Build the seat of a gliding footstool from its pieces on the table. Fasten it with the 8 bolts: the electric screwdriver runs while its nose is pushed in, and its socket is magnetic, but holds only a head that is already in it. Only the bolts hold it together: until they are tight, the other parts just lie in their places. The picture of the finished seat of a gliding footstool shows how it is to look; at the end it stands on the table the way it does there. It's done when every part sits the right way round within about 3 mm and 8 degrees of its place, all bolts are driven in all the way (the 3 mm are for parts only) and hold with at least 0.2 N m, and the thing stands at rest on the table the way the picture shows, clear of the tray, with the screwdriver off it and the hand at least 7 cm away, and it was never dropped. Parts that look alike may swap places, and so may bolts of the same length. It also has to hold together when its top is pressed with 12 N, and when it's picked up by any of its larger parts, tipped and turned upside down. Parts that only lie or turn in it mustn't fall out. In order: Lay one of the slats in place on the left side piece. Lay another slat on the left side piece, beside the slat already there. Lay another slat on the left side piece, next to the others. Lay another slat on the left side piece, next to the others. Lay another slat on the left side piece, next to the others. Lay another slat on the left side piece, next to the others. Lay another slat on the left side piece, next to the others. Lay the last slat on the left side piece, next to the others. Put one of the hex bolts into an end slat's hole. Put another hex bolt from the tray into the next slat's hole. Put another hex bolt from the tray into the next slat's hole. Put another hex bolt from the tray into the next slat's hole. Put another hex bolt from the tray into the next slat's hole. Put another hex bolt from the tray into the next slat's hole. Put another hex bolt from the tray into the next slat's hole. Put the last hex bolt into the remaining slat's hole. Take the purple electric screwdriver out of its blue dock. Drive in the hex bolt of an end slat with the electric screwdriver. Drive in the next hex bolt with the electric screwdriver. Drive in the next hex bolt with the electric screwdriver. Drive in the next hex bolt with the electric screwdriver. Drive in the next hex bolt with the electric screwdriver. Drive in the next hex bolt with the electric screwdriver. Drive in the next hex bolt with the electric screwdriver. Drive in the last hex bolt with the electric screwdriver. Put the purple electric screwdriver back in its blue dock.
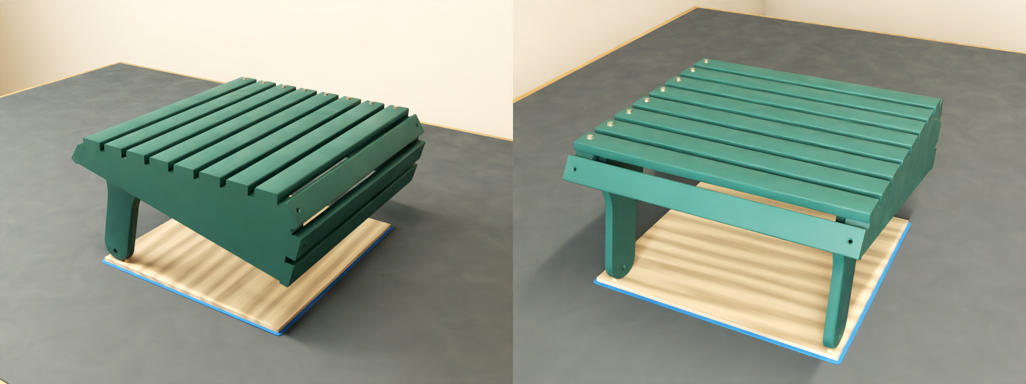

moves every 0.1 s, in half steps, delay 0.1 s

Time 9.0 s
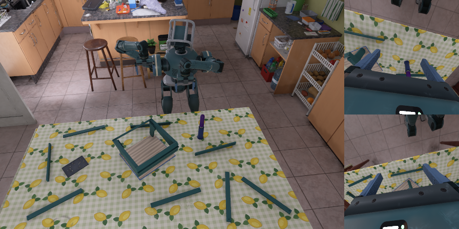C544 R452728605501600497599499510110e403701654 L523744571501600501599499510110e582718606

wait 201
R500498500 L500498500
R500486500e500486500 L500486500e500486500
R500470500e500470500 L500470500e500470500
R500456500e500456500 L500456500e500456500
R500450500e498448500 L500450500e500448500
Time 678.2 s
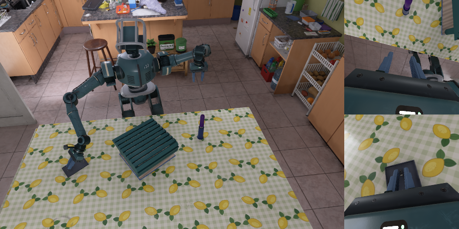C544 R327809456447571454435500576013e328738542 L542719563499600499401499487046e560699629

R501510496
R500510498
R500510500
R500510500
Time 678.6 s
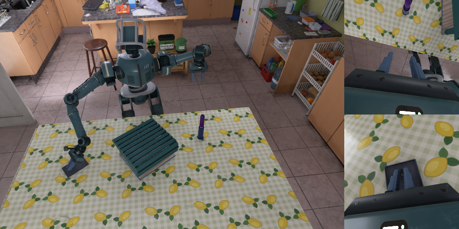C544 R327812456447571454435500576013e329739541 L542719563499600499401499487046e560699629

R500508500
R500506500
R500500500
hold
hold
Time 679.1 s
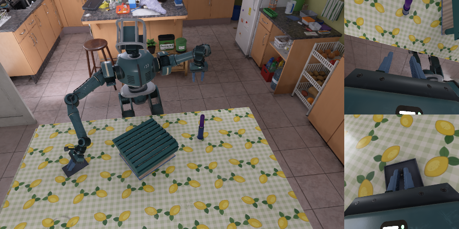C544 R327812456447571454435500576013e330740541 L542719563499600499401499487046e560699629

hold
hold
hold
R500500500500498500487
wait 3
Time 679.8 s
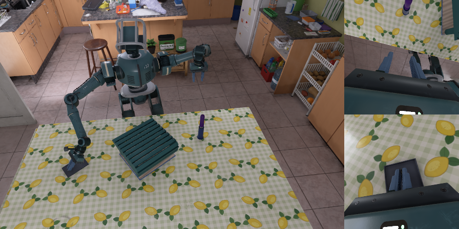C544 R327812456447571454434500575006e330740541 L542719563499600499401499487046e560699629

hold
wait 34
R502486500
R503466503
R519454508505492503500
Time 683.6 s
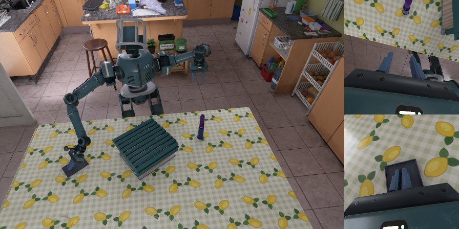C544 R327810456447571454434500575006e329739542 L542719563499600499401499487046e560699629

R543452518515478507500
R561450528522466511500
R576446536526458512500
R583446540525454514500
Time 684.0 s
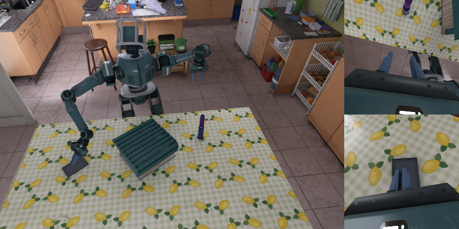C544 R338799460452574453421487560006e325734544 L542719563499600499401499487046e560699629

R585450540525452516500
R586450538525452518500e503474495
R588448535525450518500
R586448536524448520500
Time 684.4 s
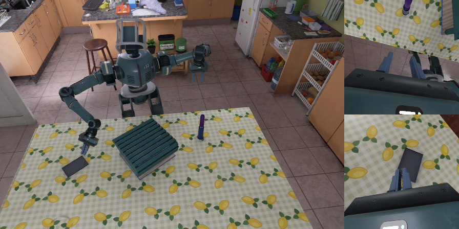C544 R357788468460577450408468525006e324729545 L542719563499600499401499487046e560699629

R583448542524448520500
R583444542522448521500
R586442538519448523500
R586440536519446523500e530466476
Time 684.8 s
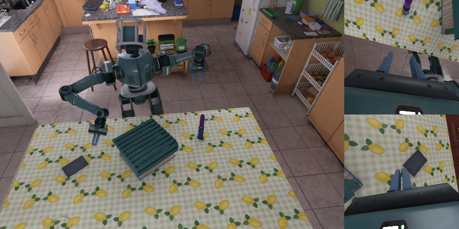C544 R376776477467580449414453482006e326725543 L542719563499600499401499487046e560699629

R584440538519444523500
R587452541517444524500
R593470544516442526500
R597484543516438530500e561470467
